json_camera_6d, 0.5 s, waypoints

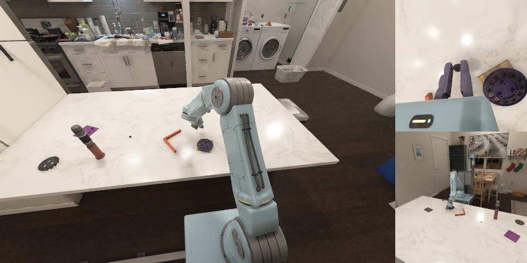R 25 -33 854, 33 31 89, 78 44 -44, 15. Base. Camera 1397, 0 -71 -70
{"arm": {"position": [0.025, -0.033, 0.854], "rotation": [0.534, -0.840, 0.100, 0.780, 0.443, -0.443], "gripper": 0.015}, "base": [0.000, 0.000, 0.000]}

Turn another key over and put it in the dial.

{"arm": {"position": [0.019, 0.032, 0.787], "rotation": [0.755, -0.649, -0.097, 0.457, 0.626, -0.632], "gripper": 0.009}, "base": [0.000, 0.000, 0.000]}
